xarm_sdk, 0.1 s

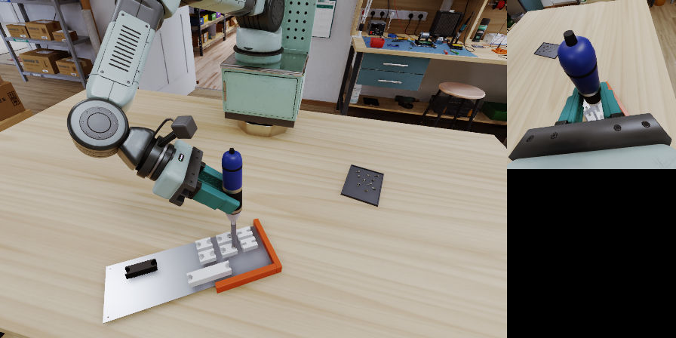R 576 52 923, -21 79 -58, 97 26 0, 32. Camera 897 160 1247, -77 -16 -61, -23 97 3
arm.set_servo_cartesian([576.2, 52.0, 923.0, 179.8, -54.5, 105.1])
arm.set_gripper_position(293)

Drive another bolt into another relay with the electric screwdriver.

arm.set_servo_cartesian([575.2, 51.0, 918.0, 179.9, -54.7, 105.1])
arm.set_gripper_position(4)
